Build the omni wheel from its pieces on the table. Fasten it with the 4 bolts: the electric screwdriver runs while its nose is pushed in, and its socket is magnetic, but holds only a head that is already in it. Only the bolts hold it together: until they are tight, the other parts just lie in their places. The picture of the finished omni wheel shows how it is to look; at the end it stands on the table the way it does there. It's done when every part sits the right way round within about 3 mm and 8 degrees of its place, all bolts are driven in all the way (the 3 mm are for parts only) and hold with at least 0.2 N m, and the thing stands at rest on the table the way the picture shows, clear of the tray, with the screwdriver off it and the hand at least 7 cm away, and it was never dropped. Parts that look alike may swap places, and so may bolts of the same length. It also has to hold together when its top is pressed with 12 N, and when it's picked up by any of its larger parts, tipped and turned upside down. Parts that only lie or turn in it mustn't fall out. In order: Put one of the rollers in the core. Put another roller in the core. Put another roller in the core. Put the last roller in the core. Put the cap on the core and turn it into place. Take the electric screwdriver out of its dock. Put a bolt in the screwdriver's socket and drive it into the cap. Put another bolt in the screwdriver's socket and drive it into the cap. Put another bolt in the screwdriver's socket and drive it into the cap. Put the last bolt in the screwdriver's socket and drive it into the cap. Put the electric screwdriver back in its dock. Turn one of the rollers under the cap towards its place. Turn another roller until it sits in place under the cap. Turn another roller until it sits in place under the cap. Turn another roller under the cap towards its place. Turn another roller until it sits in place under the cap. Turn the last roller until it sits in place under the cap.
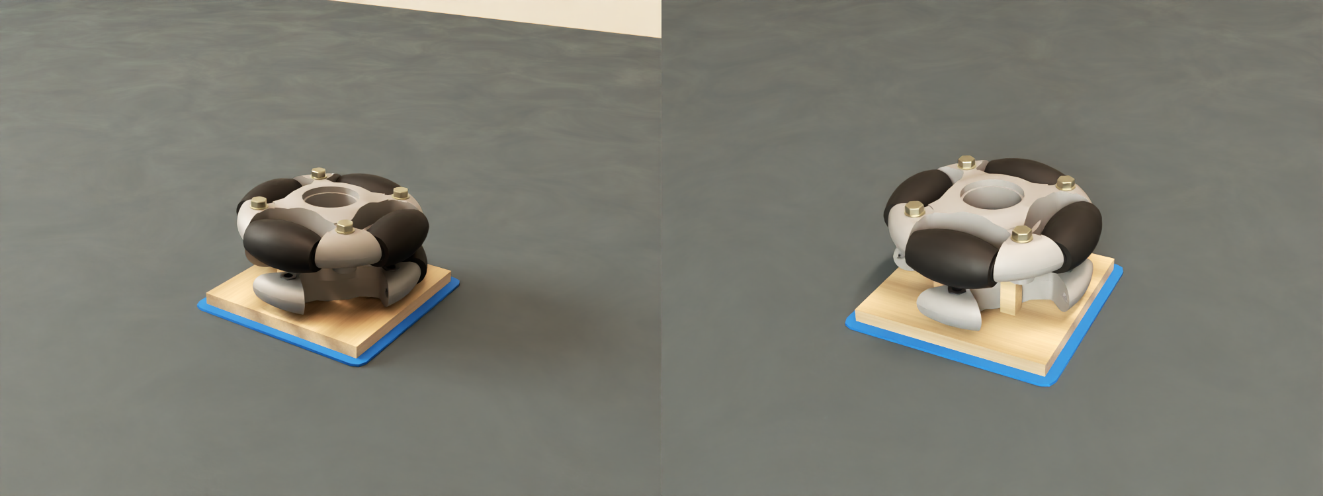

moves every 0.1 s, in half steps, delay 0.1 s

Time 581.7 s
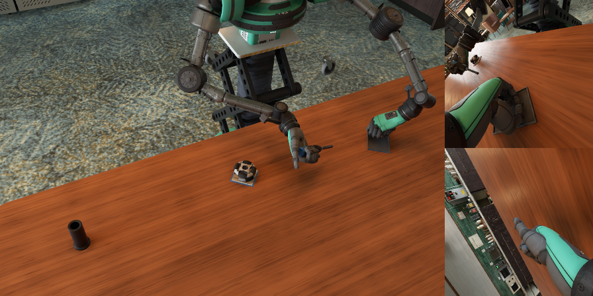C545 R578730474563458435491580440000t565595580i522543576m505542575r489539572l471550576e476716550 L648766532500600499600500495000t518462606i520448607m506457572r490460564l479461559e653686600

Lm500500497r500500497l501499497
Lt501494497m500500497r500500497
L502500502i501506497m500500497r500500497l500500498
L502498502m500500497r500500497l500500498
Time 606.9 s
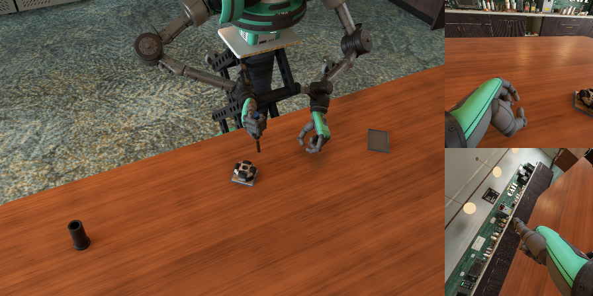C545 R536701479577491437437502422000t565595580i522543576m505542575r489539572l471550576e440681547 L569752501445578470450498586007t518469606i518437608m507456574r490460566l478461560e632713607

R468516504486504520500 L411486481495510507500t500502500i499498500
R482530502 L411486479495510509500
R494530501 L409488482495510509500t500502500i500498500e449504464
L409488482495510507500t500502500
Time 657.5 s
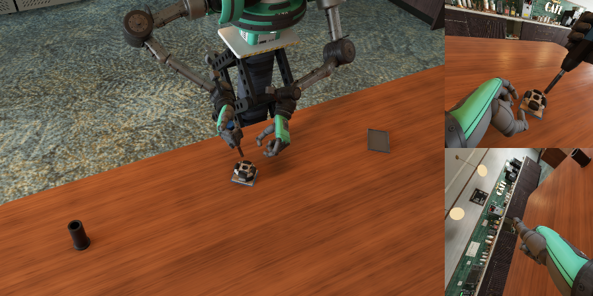C545 R523700466576488436438519424000t565595580i522542576m505541575r489538573l471550576e435669547 L538746494435571473461499592016t517475606i517431608m507456574r490460566l478461560e617713595

R563450490478494529500 L547466518t499505500i499496500
R559452492479496527500e522534483 L545466518t500502500i500498500e550486514
R546462496485496522500 L539468517t500504500i500496499
R532472498488498516500 L530474514
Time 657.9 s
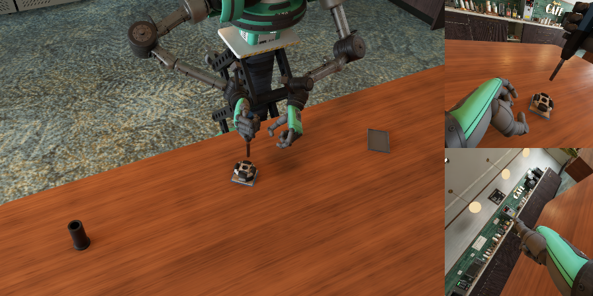C545 R536691464580494440440496420000t565595580i522542575m505541574r489538572l471549576e440676544 L547739498435571473462499592021t517478606i517428608m507456574r490460566l478461560e627711598

R516486500 L517484508i500498500
R506494501
R500498502500498500500m500501496
hold
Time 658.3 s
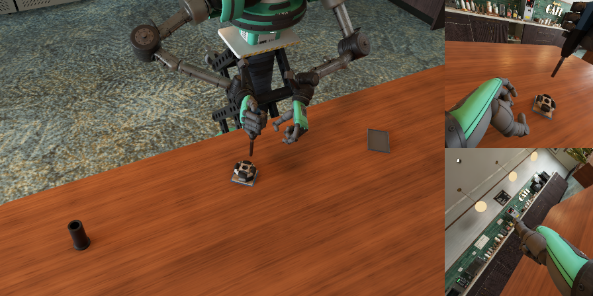C545 R538689464580495441440491420000t565595580i522542575m505541574r489538572l471549576e441677544 L550737499434571474462499592025t517481606i517425608m507456574r490460566l478461560e629710599

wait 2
R500498500
hold
R500498500500500502500
hold
B500495500
B500488500
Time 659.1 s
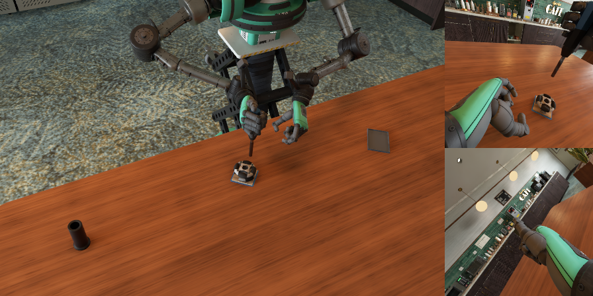C545 R538689464581495441441491420000t565595580i522542575m505541574r489538572l471549576e440677544 L549737499434571474462499592025t517481606i517425608m507456574r490460566l478461560e628710599

L496500501 B500480500
B500473500
B500466500
B499460500
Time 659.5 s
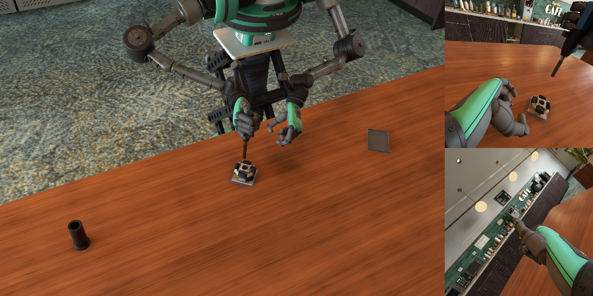C545 R529689460581495441441491420000t565595580i522542575m505541574r489538572l471549576e430677539 L541737495434571474462499592025t517481606i517425608m507456574r490460566l478461560e618710594

B499454500
B499450499
B500447499
B500445500
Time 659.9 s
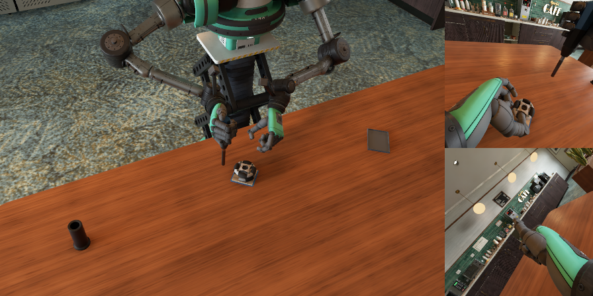C545 R511689452580495441441491420000t565595580i522542575m505541574r489538572l471549576e411677530 L523737487434571474462499592025t517481606i517425608m507456574r490460566l478461560e600710585

B500443500
B499444500
B499445500
B499448500
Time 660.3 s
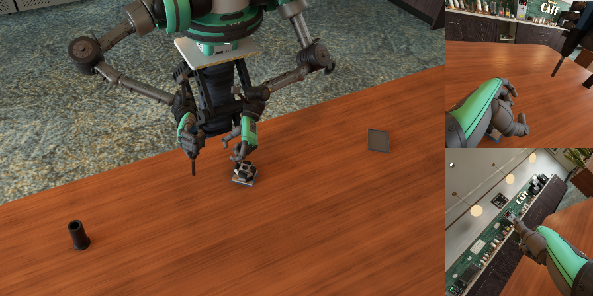C545 R489689441580495441441491420000t565595580i522542575m505541574r489538572l471549576e390677520 L501737476434571474462499592025t517481606i517425608m507456574r490460566l478461560e578710575

B500452499
B500457499
B500462500
B499469500
